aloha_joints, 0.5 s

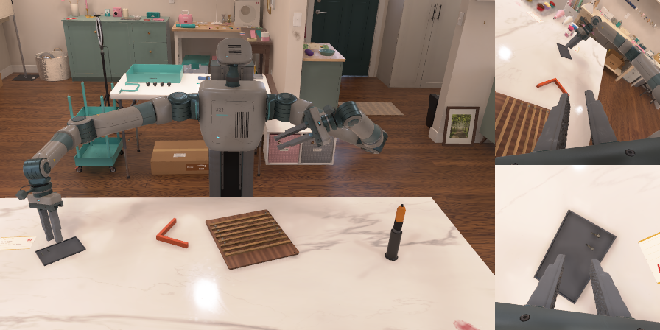R joints 78 67 -77 63 -86 78 27, 655 -646 812, 21 13 -97, -51 -83 -23, 39. L joints 77 53 -46 102 -49 73 8, 563 155 1149, -1 -91 -42, -70 -29 65, 24. Torso joints 592. Base. Camera 1974 -41 1775, -89 5 -45, 5 100 3
[1.347, 0.927, -0.796, 1.788, -0.856, 1.272, 0.146, 0.19, 1.355, 1.166, -1.342, 1.103, -1.509, 1.353, 0.470, 0.31, 0.592, 0.000, 0.000, 0.000]

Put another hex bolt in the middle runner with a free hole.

[1.346, 0.926, -0.797, 1.786, -0.856, 1.272, 0.145, 0.19, 1.107, 1.346, -1.179, 1.142, -1.109, 1.044, -0.380, 0.08, 0.592, 0.000, 0.000, 0.000]
